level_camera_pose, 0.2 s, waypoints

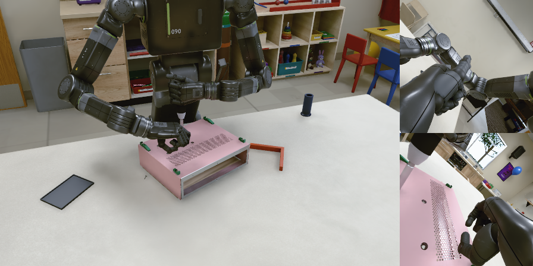R -59 653 968, 43 90 1, 88 -42 21, 3, tips 17 33 107, 18 61 108, 6 43 74, -10 40 66, -22 39 59. L -117 499 1155, -88 -3 47, 47 8 88, 0, tips 61 -97 79, 22 -37 73, 5 -30 63, -11 -30 65, -29 -45 76. Base. Camera 792, 0 52 85, 100 0 0
R485663492543590501588458521003t500500500i500500500m500500500r500500500l500500500 L471625539412497547547508588000t500500500i500500500m500500500r500500500l500500500 B500500500

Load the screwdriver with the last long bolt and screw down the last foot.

R485663492543590501588458522003t500501500 L471625539412495547547506588000i500498497m500497496r499498497l500500498
